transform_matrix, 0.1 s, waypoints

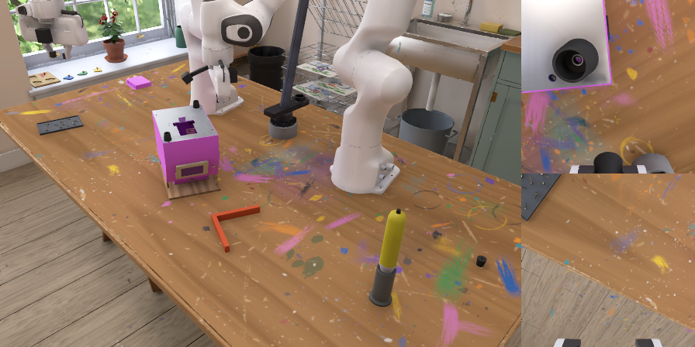R 576 -358 328, 0 0 -100, -50 87 0, 36. L 255 -24 207, 0 0 -100, -50 -86 0, 17. Camera 1031 974 735, -58 -61 -54, -73 69 0
right matrix: -0.867 -0.498 0.005 0.576 -0.498 0.867 0.004 -0.358 -0.006 0.001 -1.000 0.328; gripper: 0.036
left matrix: 0.864 -0.504 -0.002 0.255 -0.504 -0.864 -0.002 -0.024 -0.001 0.003 -1.000 0.207; gripper: 0.017

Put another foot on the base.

right matrix: -0.867 -0.498 0.005 0.576 -0.498 0.867 0.004 -0.358 -0.007 0.001 -1.000 0.329
left matrix: 0.868 -0.497 -0.002 0.298 -0.497 -0.868 0.001 -0.037 -0.002 0.000 -1.000 0.247; gripper: 0.000
